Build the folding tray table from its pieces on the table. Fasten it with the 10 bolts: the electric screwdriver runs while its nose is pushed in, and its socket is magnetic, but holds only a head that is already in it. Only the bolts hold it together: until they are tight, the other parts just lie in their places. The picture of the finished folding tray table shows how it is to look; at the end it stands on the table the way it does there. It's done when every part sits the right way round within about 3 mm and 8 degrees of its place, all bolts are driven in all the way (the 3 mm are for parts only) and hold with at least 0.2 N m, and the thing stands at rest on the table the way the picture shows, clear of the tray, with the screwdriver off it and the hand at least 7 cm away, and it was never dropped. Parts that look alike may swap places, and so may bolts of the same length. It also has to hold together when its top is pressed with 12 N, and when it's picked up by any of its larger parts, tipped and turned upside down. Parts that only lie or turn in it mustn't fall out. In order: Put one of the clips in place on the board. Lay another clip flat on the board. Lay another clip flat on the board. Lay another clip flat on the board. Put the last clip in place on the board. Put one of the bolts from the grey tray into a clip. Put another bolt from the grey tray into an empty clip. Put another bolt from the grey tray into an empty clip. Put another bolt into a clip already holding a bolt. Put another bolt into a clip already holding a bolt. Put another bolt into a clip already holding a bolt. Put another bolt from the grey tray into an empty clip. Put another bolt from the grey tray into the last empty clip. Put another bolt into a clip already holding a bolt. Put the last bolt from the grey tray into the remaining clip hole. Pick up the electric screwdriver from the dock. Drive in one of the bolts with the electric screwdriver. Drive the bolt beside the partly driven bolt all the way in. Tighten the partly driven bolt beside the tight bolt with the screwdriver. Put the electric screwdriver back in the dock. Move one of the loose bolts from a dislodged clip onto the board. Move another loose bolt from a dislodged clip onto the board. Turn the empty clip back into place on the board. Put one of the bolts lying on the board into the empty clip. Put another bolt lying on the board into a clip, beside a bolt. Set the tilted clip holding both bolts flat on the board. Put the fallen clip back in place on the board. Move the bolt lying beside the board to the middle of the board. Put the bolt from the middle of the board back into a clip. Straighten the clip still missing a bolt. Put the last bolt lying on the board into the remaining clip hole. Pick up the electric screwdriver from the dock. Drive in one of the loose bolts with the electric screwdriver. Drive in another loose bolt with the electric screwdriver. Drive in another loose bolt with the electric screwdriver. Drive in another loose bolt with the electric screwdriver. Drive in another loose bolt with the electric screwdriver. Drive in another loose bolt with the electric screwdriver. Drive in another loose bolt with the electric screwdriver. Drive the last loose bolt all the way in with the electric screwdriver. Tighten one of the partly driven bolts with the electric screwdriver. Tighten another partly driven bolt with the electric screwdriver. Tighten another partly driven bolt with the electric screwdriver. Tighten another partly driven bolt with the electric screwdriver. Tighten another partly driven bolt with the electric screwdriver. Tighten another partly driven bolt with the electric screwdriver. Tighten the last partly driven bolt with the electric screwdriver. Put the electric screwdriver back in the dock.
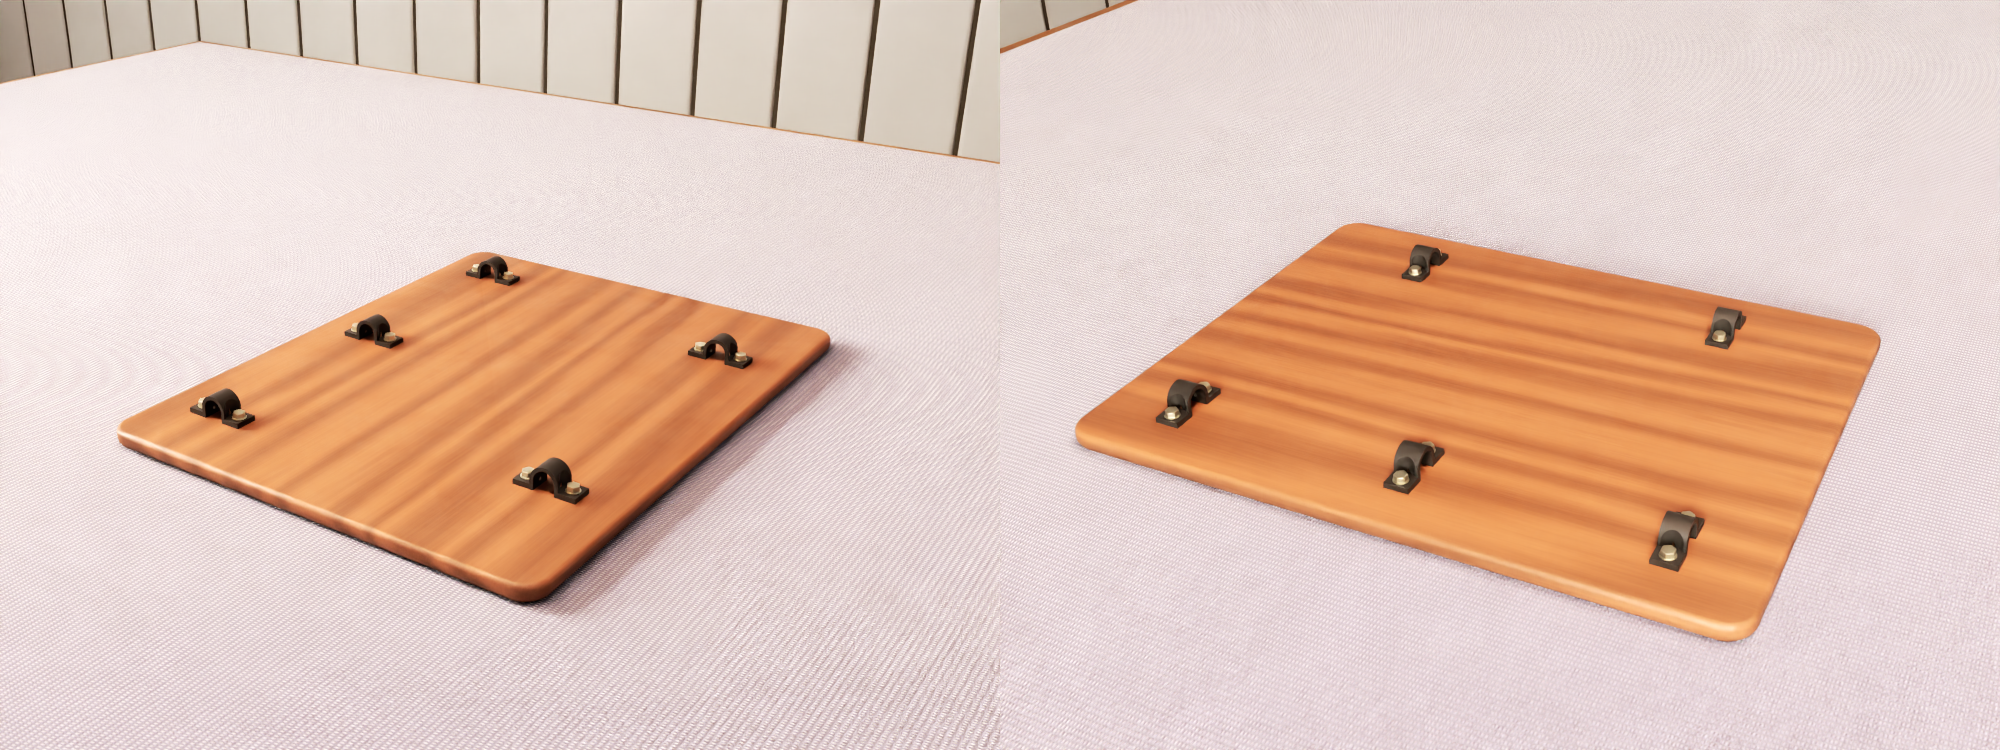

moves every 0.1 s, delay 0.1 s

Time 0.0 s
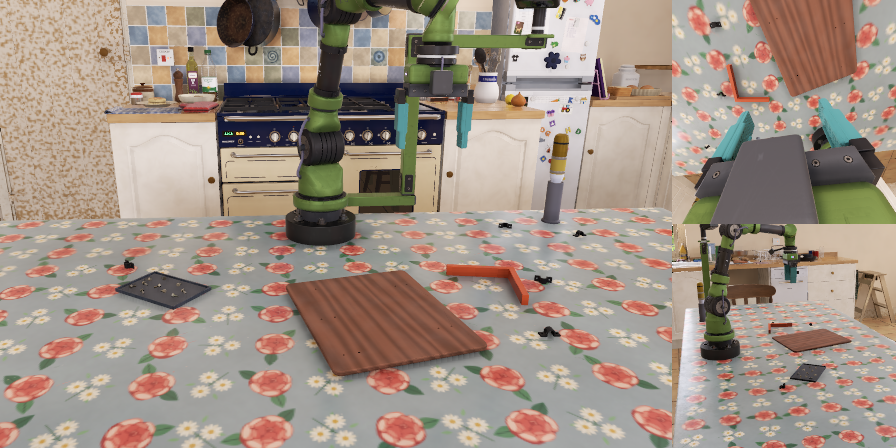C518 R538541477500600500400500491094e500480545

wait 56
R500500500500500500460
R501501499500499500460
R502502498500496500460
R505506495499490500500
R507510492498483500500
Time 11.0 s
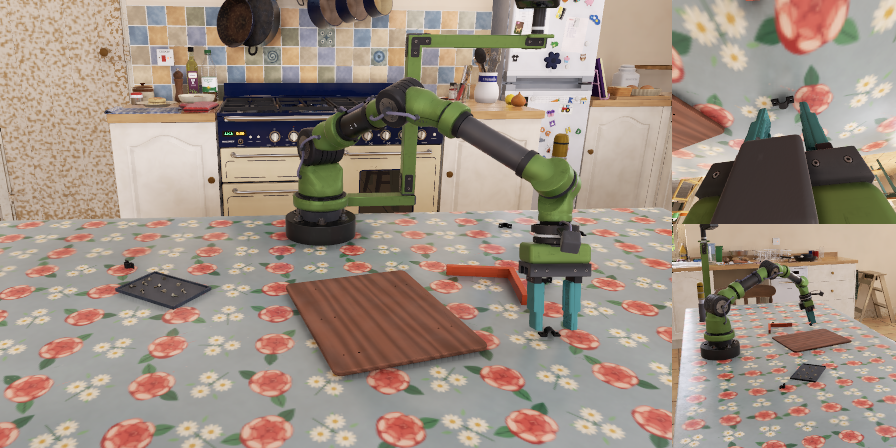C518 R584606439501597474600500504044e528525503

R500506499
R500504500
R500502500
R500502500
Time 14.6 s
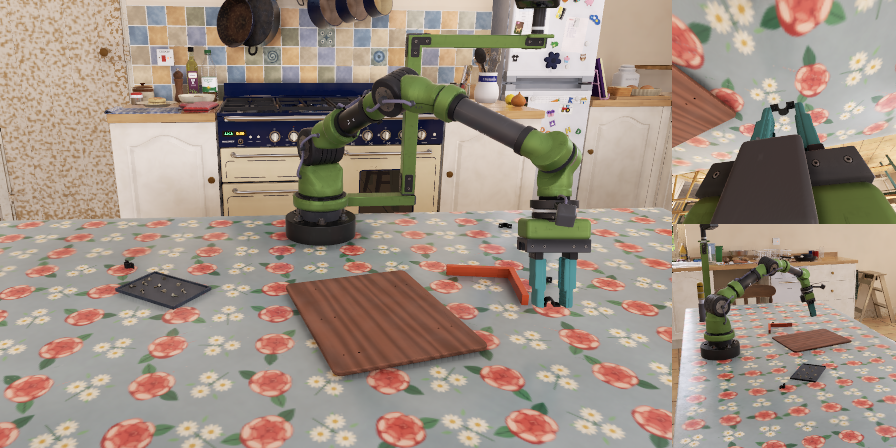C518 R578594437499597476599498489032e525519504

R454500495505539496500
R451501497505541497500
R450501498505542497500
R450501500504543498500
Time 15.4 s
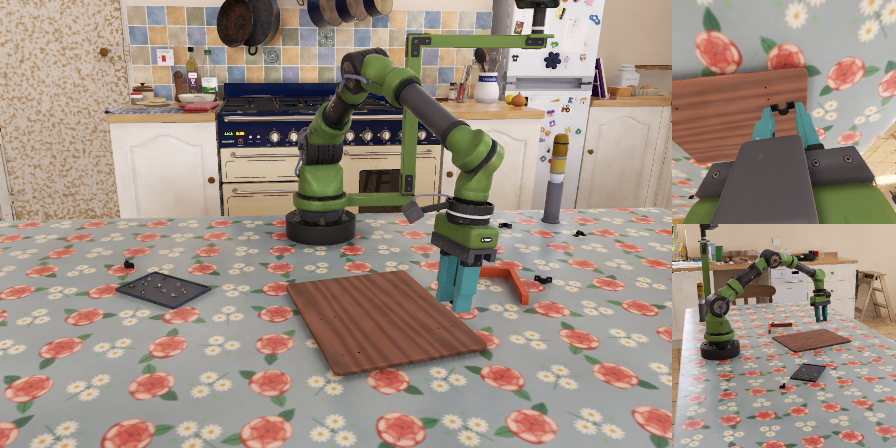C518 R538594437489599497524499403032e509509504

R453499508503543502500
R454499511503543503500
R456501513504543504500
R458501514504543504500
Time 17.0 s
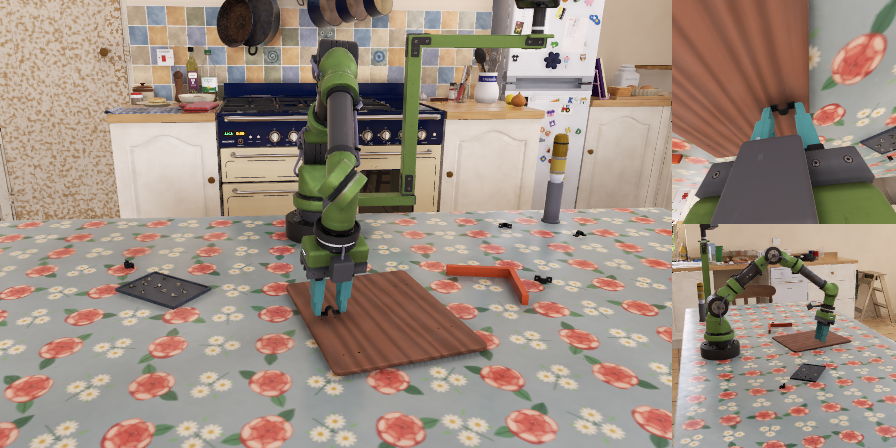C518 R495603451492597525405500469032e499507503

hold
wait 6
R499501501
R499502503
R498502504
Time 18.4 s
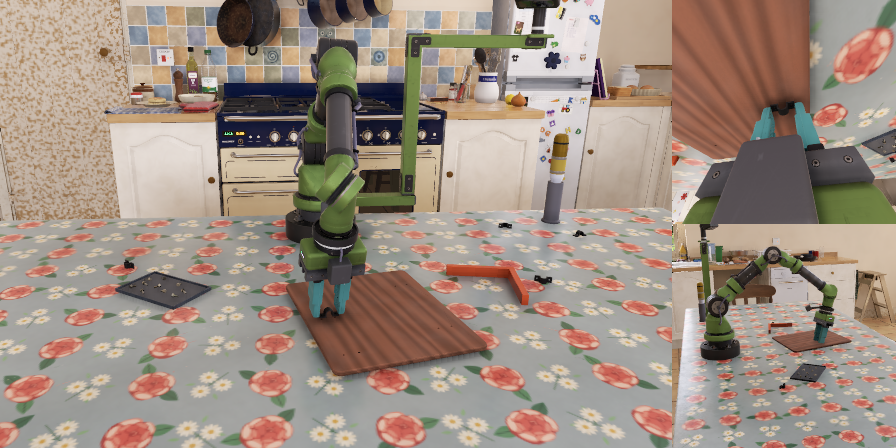C518 R495604453492597525405500469032e498506504

hold
R500502500
R500502500
R500502500
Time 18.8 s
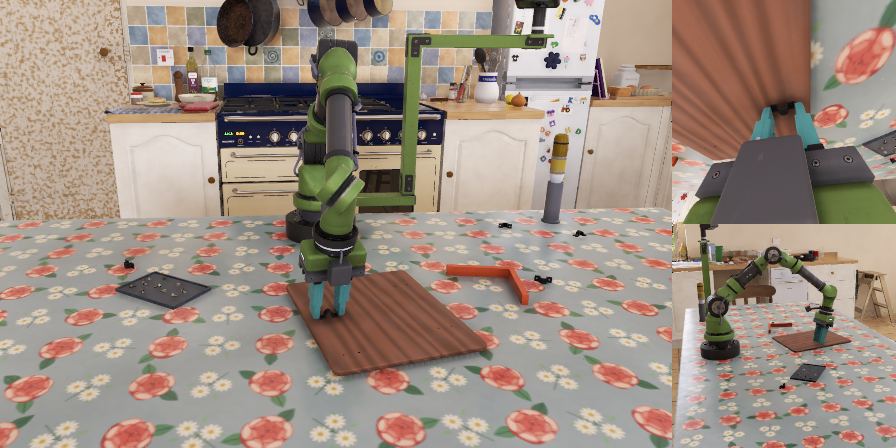C518 R495605453492597525405500469032e498506504

R500502500
R500502500
R500502500500500500514
R500502500500500500512
R500500500
hold
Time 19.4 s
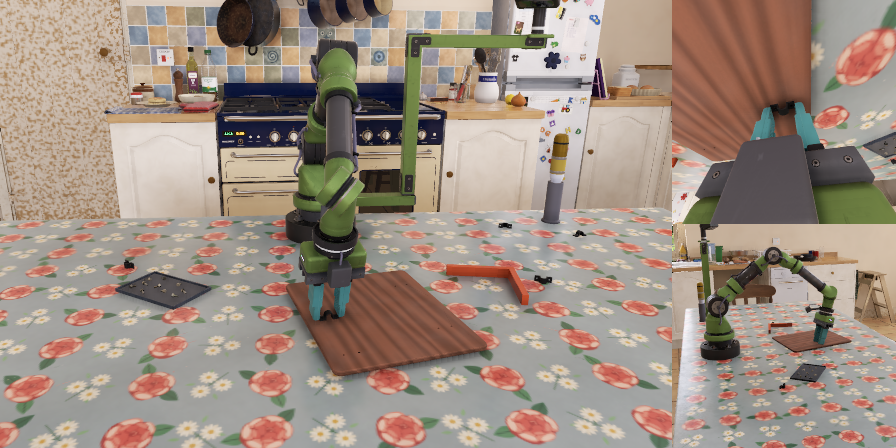C518 R495606453492597525405500469032e498507503

hold
hold
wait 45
R500497500
R500492500
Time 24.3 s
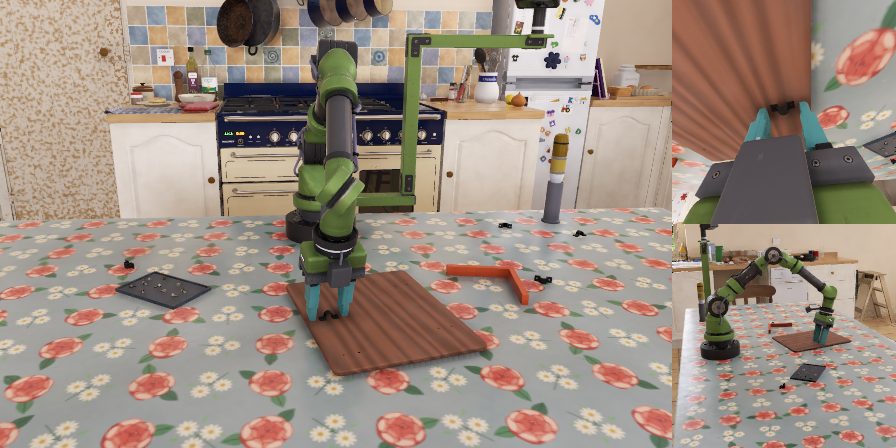C518 R495606453492597525405500469044e498507503

R500483500
R500476500500499500500
R505476500500496499500
R512481499500493497500
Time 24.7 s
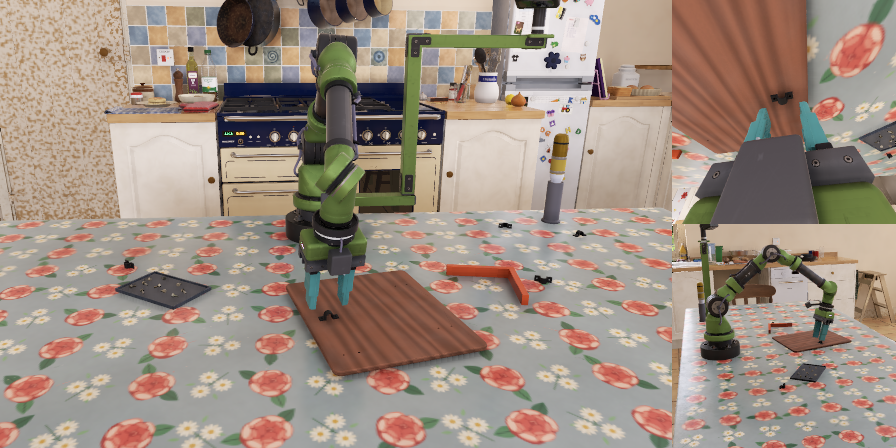C518 R495598453492597524405500468044e498503507

R525489497500486495500
R535496497501479493500
R544500499501473491500
R549501501500470489500
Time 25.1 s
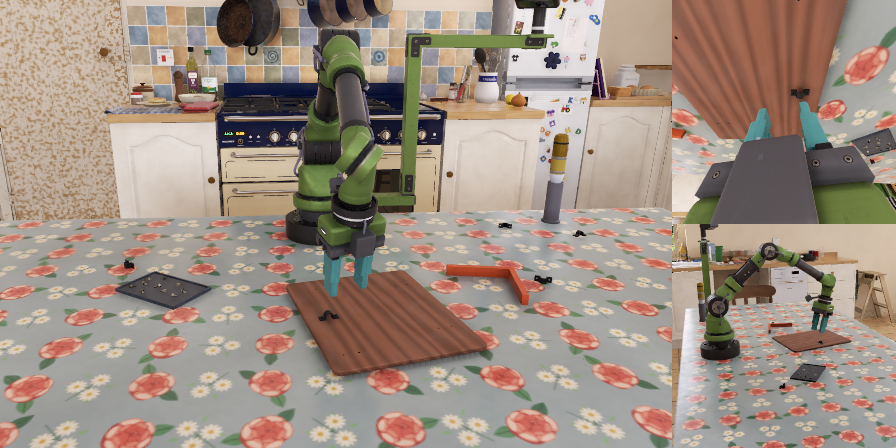C518 R506594452494597523416508447044e500503507

R552501504500468488500
R553500507501467488500
R553500510501467489500
R552500514500468489500
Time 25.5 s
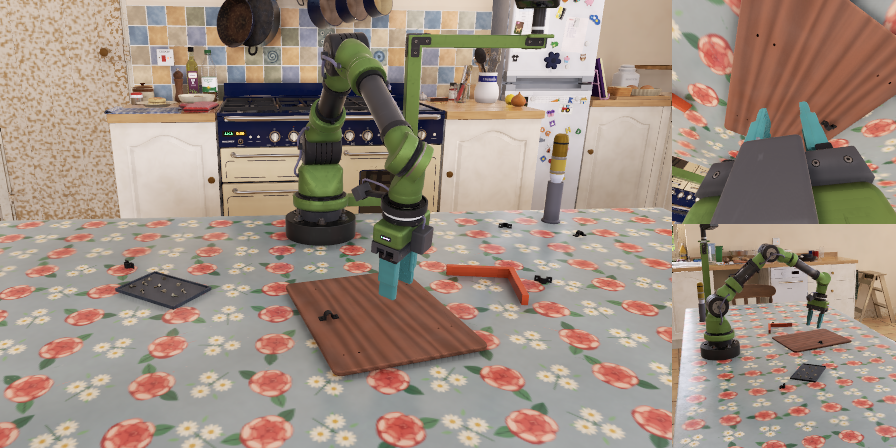C518 R529594454500597522452519414044e505505506

R551500517500469488500
R551500519501469488500
R549500520501469489500
R548500522500469489500
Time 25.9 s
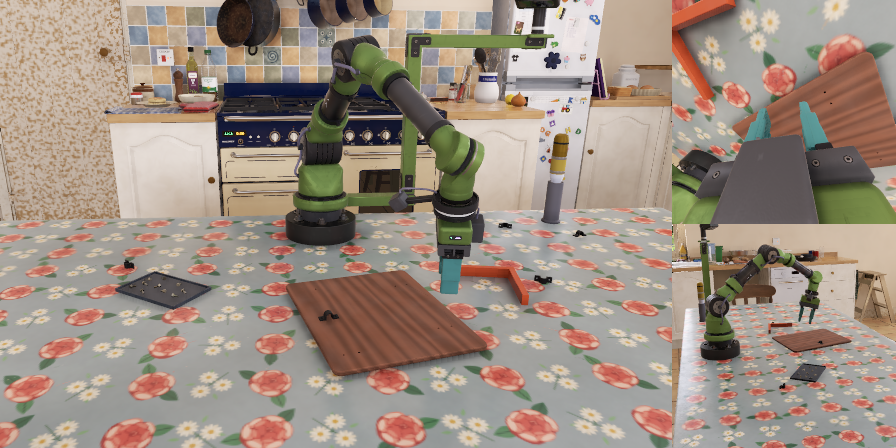C518 R551594461505597524500524403044e509507506

R547500524500469488500
R547500526501469488500
R546500528501470489500
R546500531501470489500
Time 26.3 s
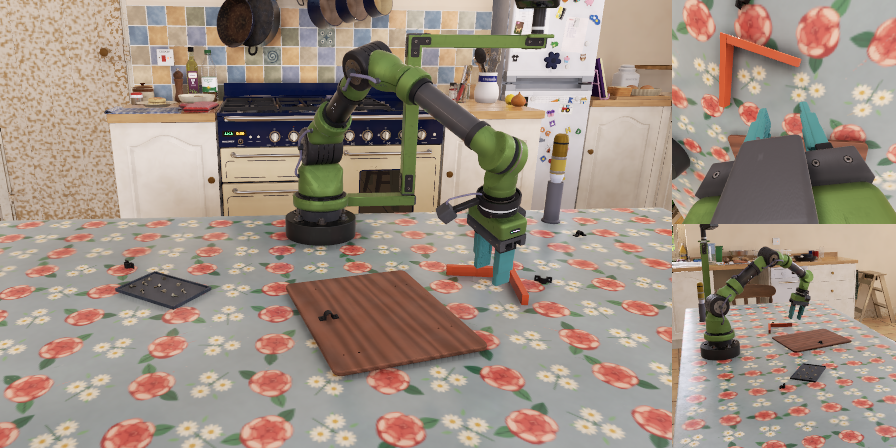C518 R571594471509596528547520414044e516510506

R544500532501471488500
R541500533501471488500
R538500533501473489500
R534500534501475490500
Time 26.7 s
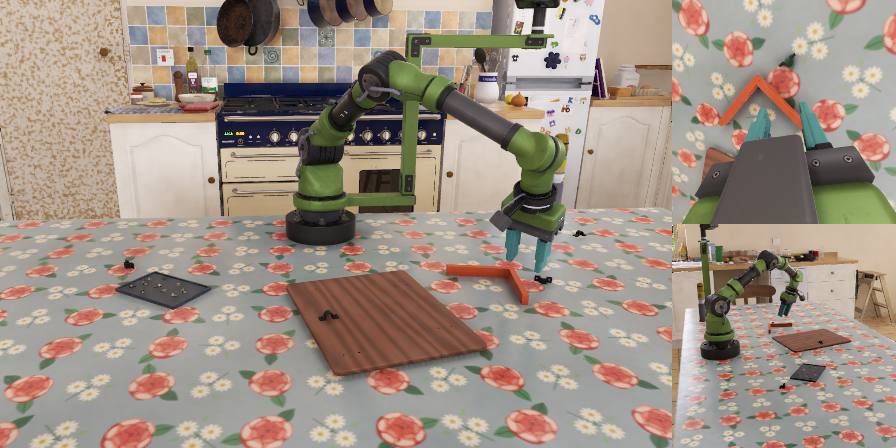C518 R590594484512593534581510443044e523515506

R526499528501480491500
R518500521501485493500
R510504512501491496500
R505510506500496498500
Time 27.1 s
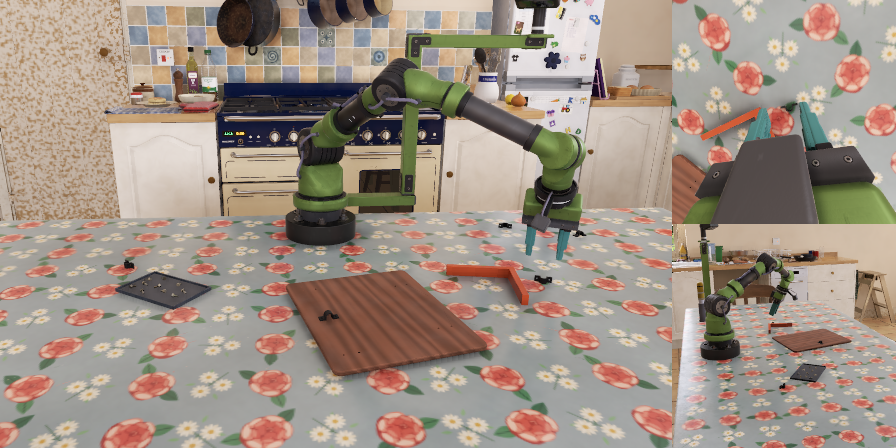C518 R599594494512592538594502465044e527517507

R502511501
R500508501
R499505500
hold
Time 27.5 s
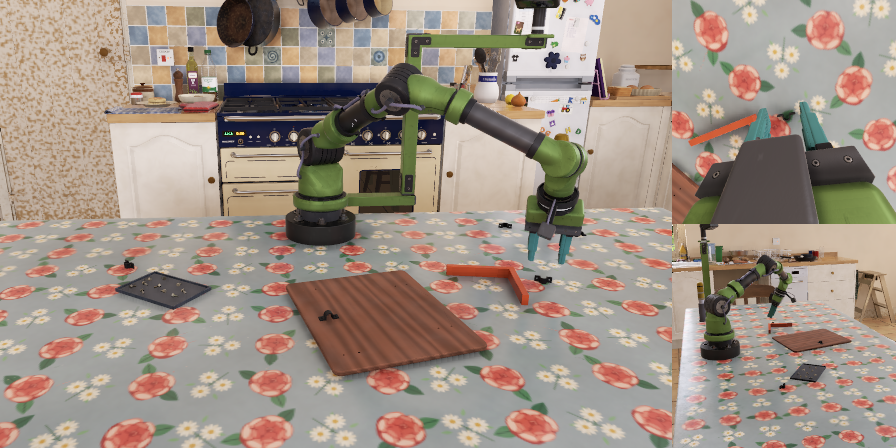C518 R601598496513592538595500469044e528519506

hold
hold
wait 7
R500502499
R500505498
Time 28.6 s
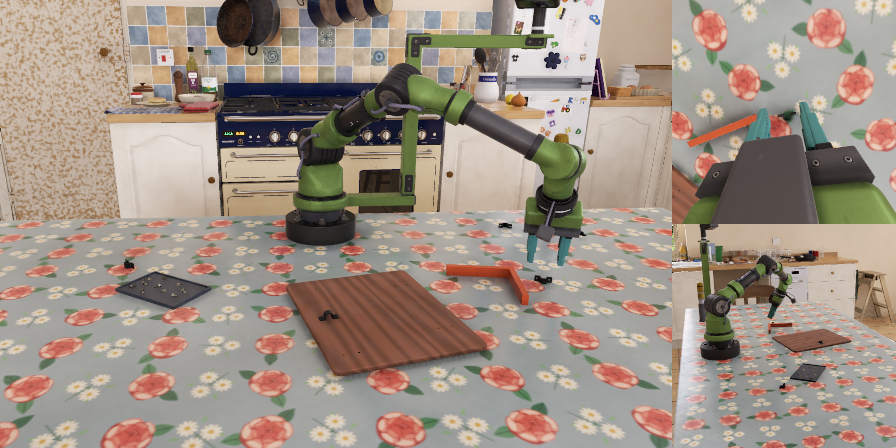C518 R601598496513592538595500469044e527519506

R500509497
R499510496
R499509496
R499509496500499500500
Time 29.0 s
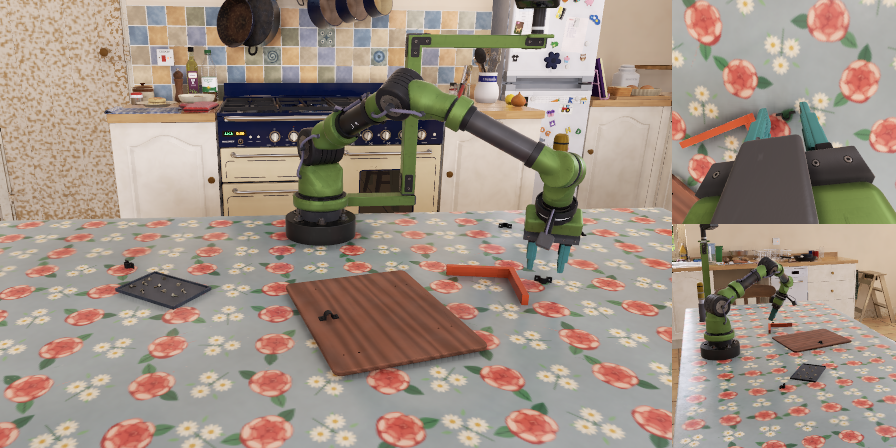C518 R600602494513592538595500469044e528521505

R499509497
R499509497
R500507497
R500506498
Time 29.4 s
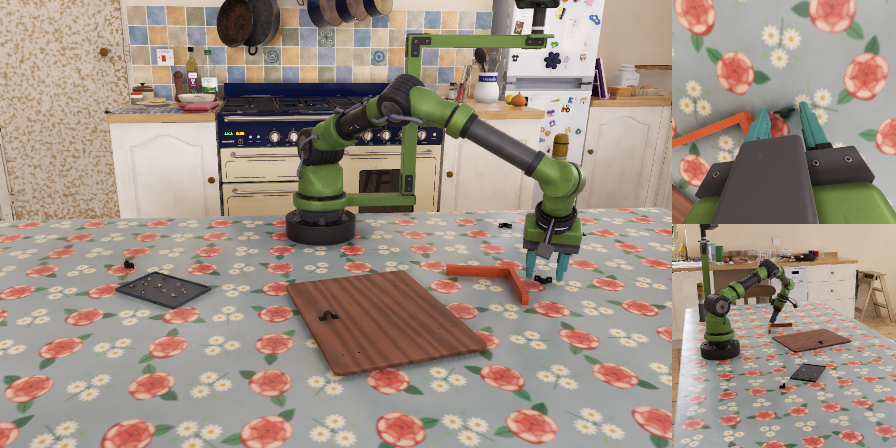C518 R600606493512591539595500470044e529524504

R500505499
R499503499
R500502499500500500478
hold
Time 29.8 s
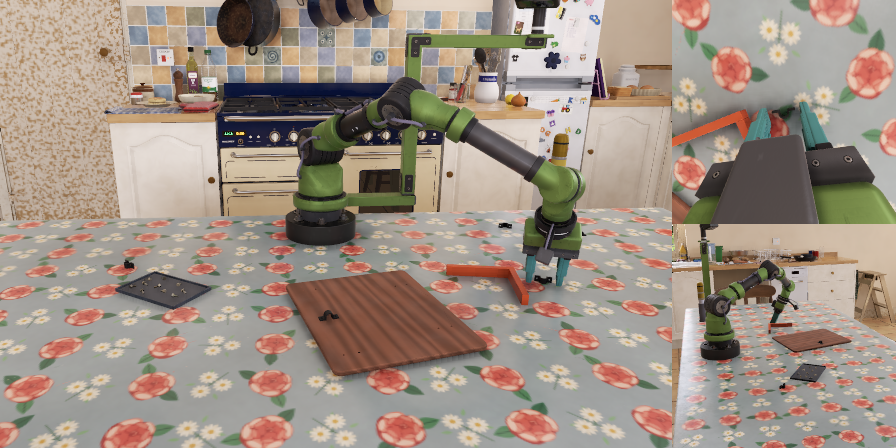C518 R600607493512592538595500470044e529525503

R500500500
hold
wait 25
R500499500
R500496500
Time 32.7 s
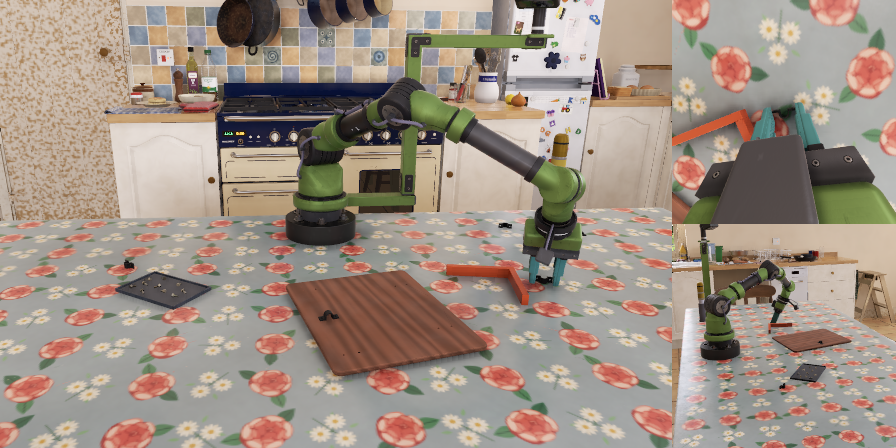C518 R600607493512591538595500470032e529525503

R500489500
R500478499
R499471498
R497472494499499499500
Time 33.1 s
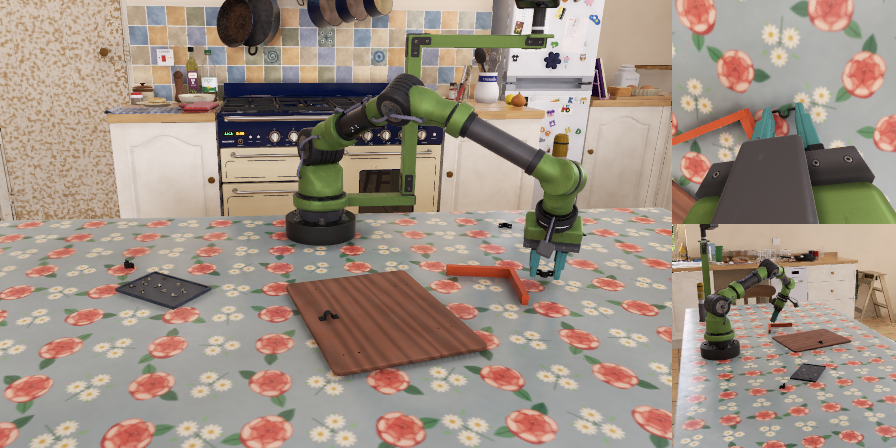C518 R600601492512592538595500470032e528521505

R493479489498499497500
R487488479495498494500
R480495470493496493500
R474498461490495492500
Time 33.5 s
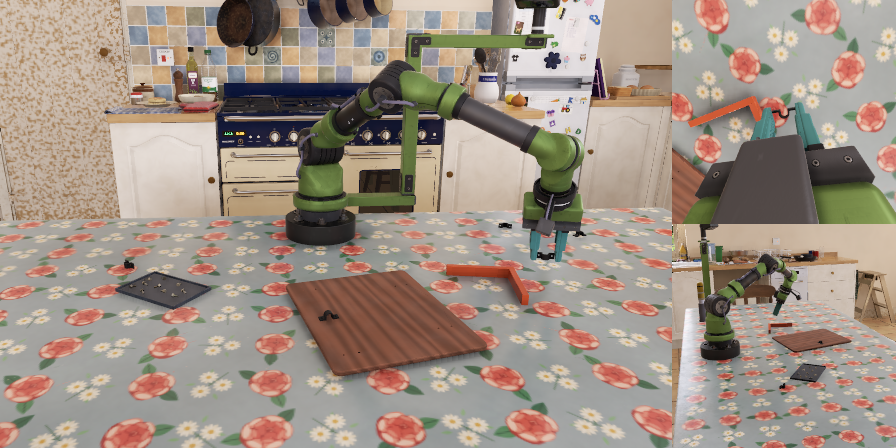C518 R595593486517593534596493472032e521516504

R469500458488495491500
R466501457487495492500
R463501458487494493500
R461502459486494495500
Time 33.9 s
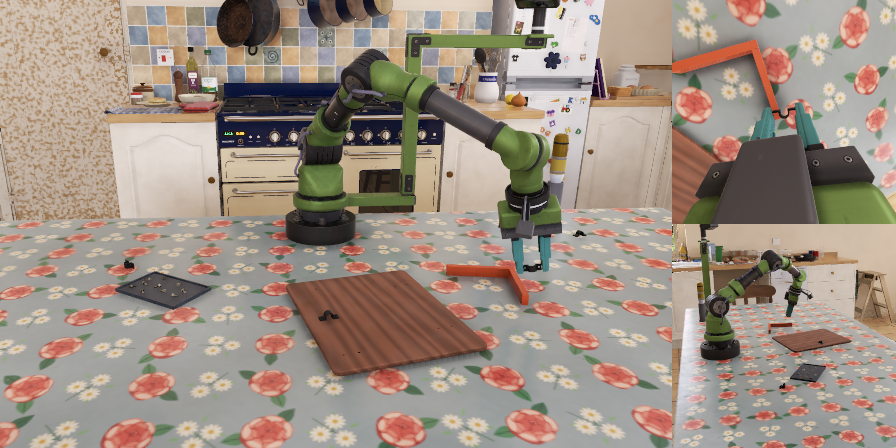C518 R582593468526595519596477482032e507511502

R460502460485494496500
R458501463485494497500
R457500465486494498500
R456501467486494499500
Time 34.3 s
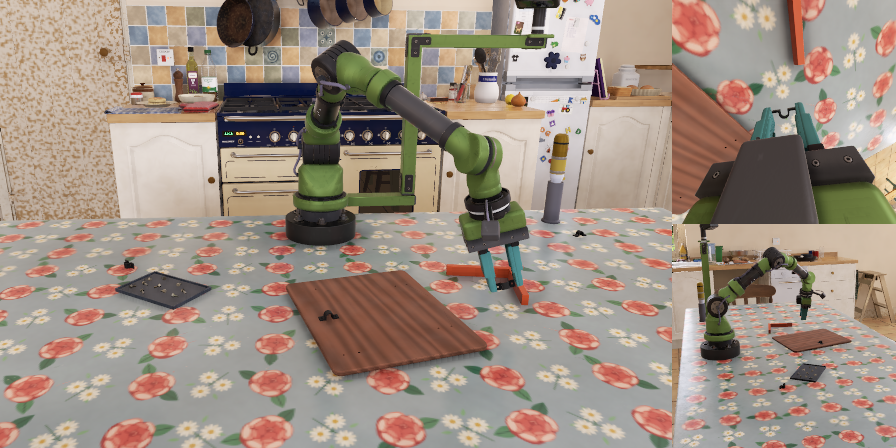C518 R564594452530595501595470497032e494508502

R455501469485494500500
R453500472485495502500
R452499474485495504500
R451498476485494505500e474493509
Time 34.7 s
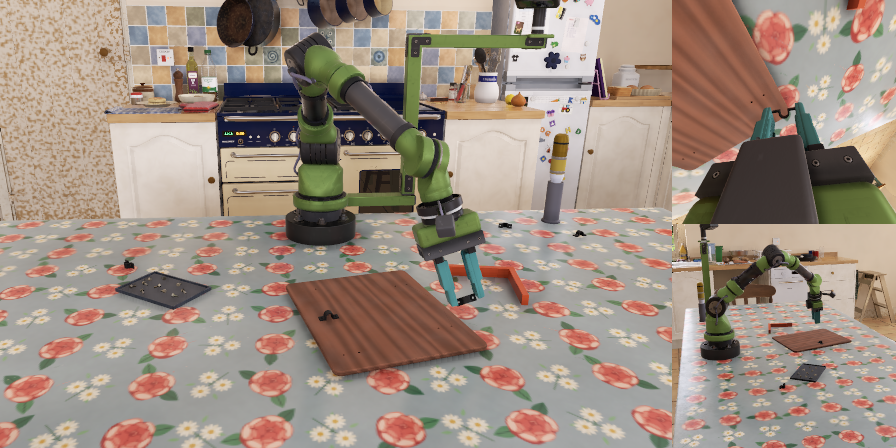C518 R544594440530594483595472511032e483505505

R449499478486494506500e469497508
R447499479486495507500
R447500481487496507500e475497510
R449499485488496508500e476498510
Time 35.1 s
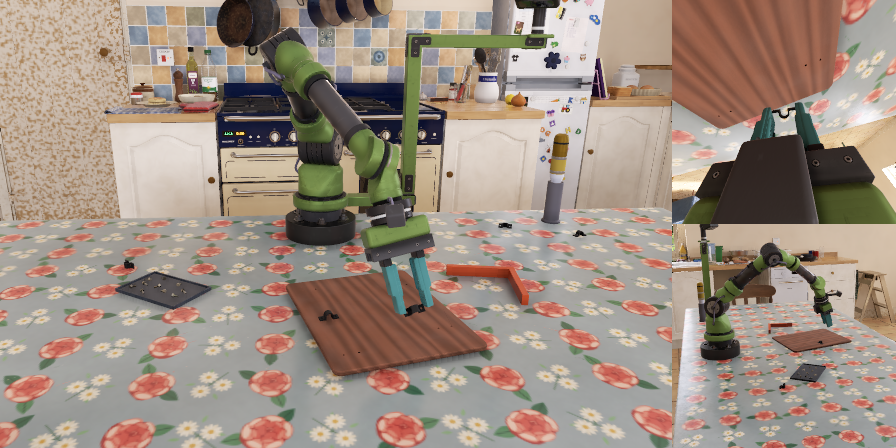C518 R525593432524592468596483523032e474503508

R456500489490496508500
R467502493493497506500
R478507496495499504500
R489515497497500503500
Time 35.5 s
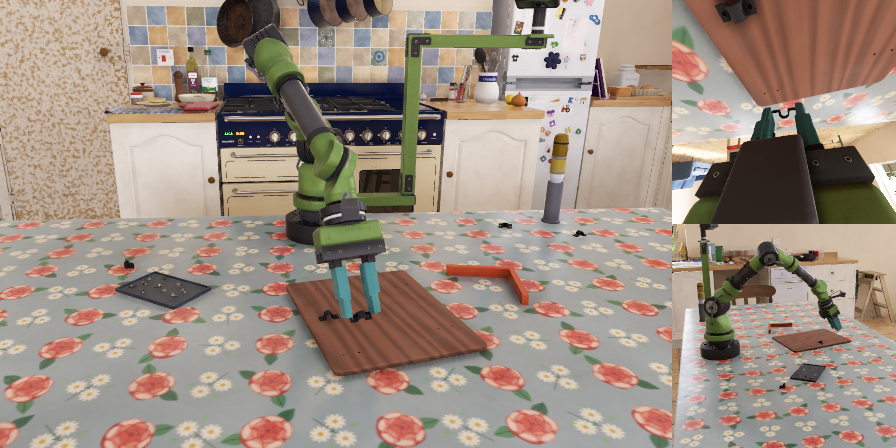C518 R505594427516588455595498530032e466502512

R497519498
R500516499
R500510500
hold
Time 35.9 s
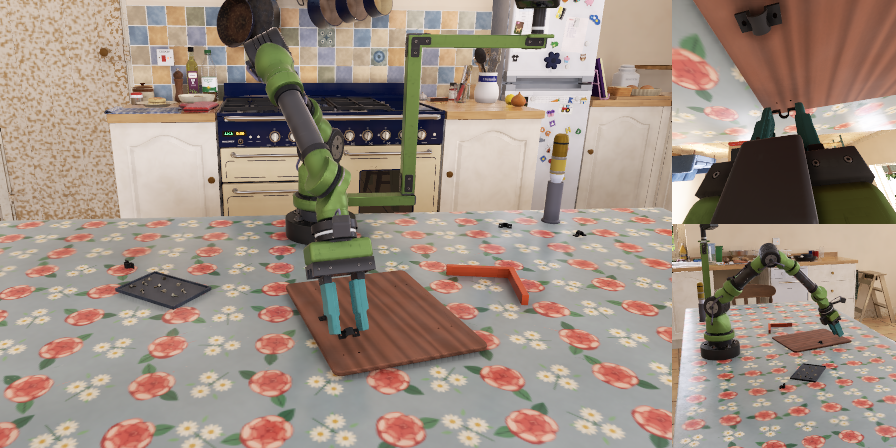C518 R503600426514587453595500530032e468504509

R500502500
hold
R500500500
hold
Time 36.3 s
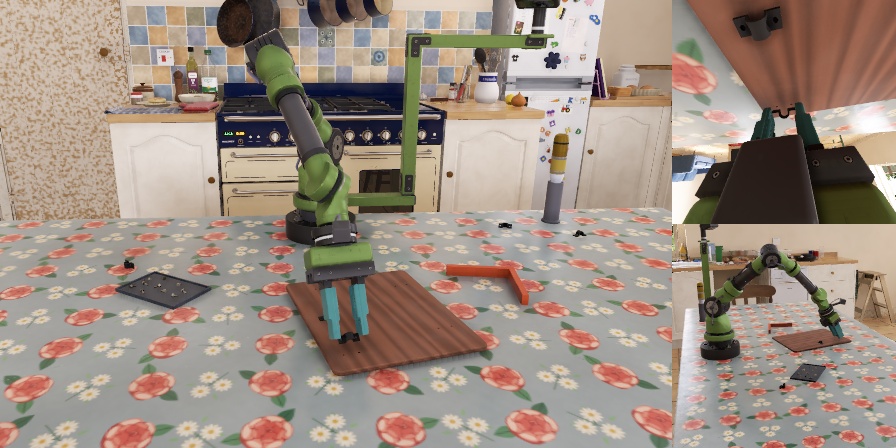C518 R503601426514587453595500530032e468504509

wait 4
R501500499
R501501497
R501502495
R501502495
R502502495
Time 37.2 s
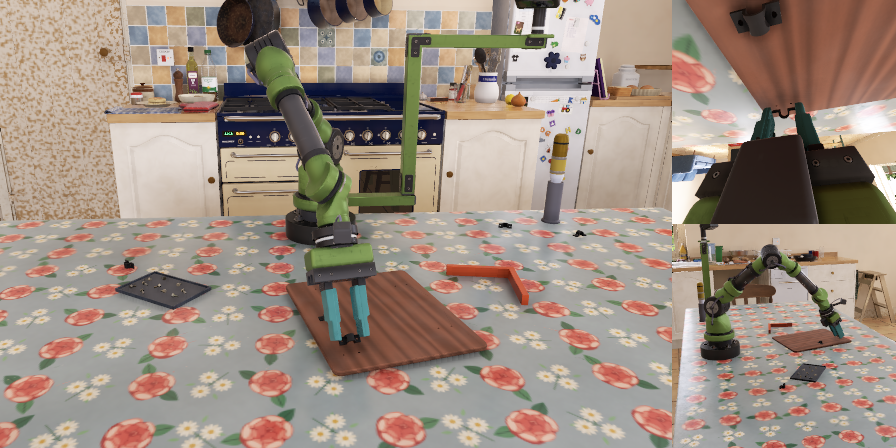C518 R504602425514587453595500530032e468506508

R502502495
R501502494
R501502495
R501502497
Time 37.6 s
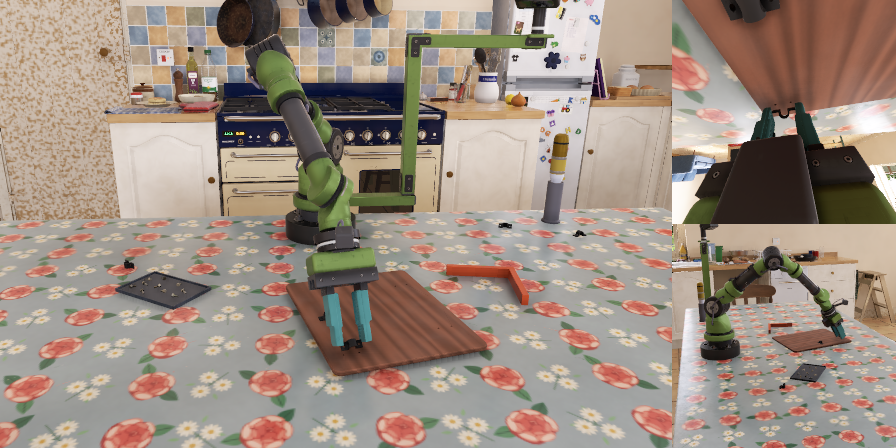C518 R504603422514587453595500530032e469508506

R501502498
R500502499
R500502500
R500502500
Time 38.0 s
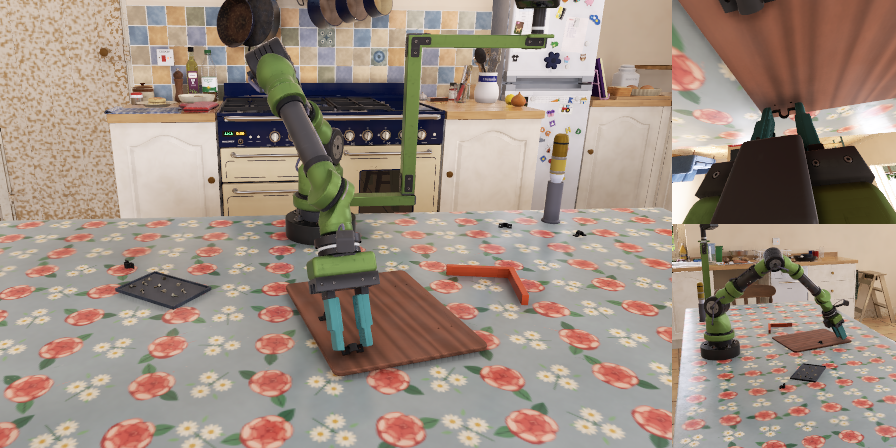C518 R504604422514587453595500530032e469508505

R501502500
R500502500
hold
R500502500500499500514
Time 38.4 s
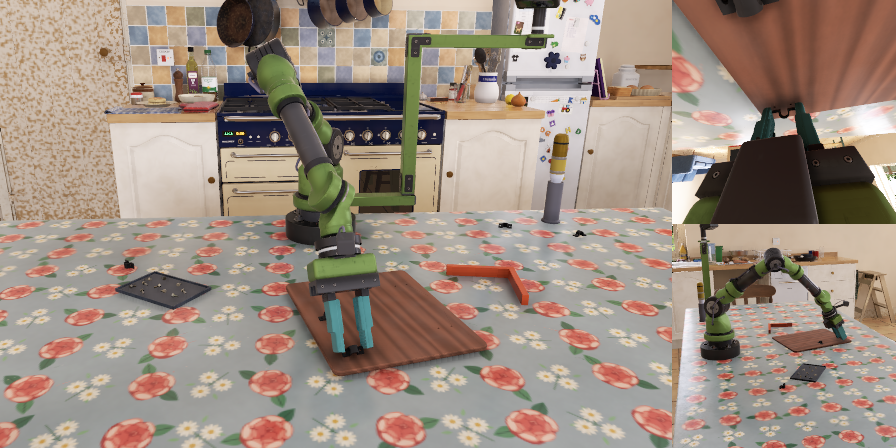C518 R505605422514587453595500530032e469508505

R500502500500500500512
hold
hold
hold
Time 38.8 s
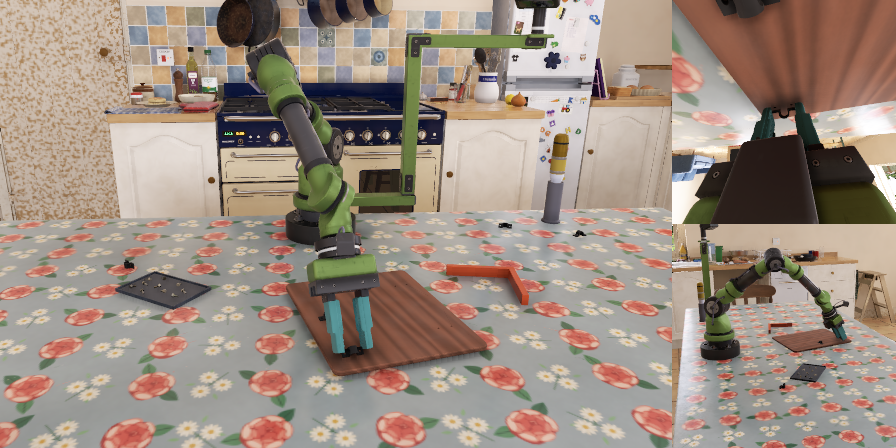C518 R505605422514587453595500530041e469508505

R500500500
hold
hold
hold
hold
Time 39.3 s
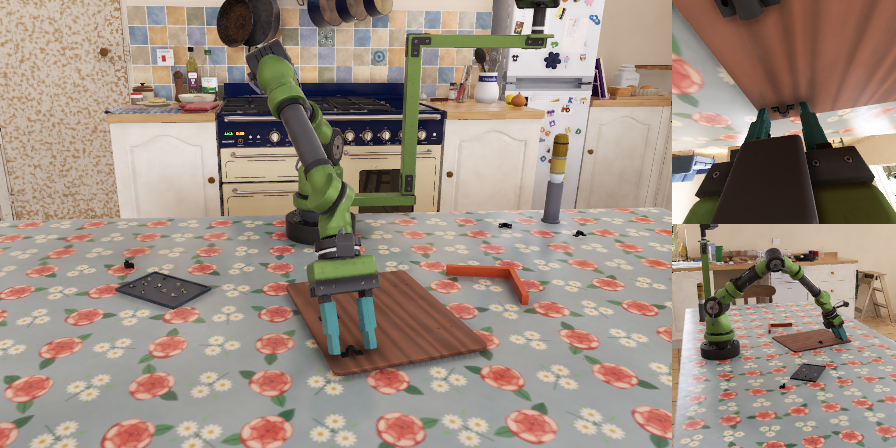C518 R505605422514587453595500530044e469509505

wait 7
R501500498
R501501496
R502501496
R501502497
hold
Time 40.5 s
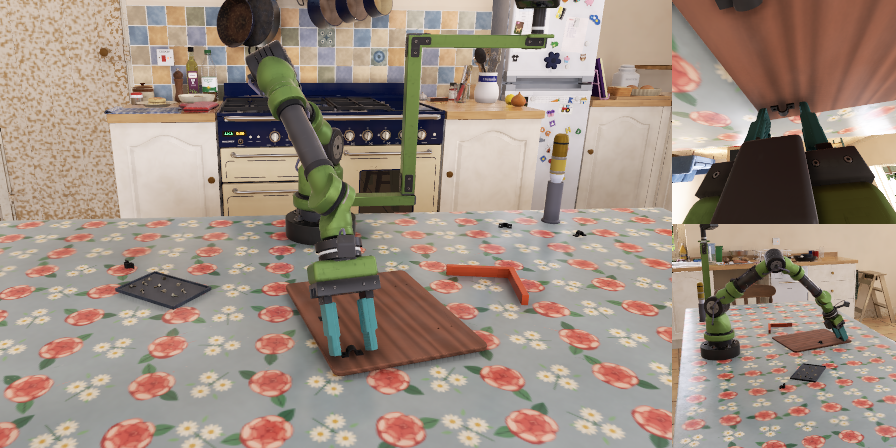C518 R505605421514587454595500530044e469510504

R500501499500500500478
R500501499
hold
hold
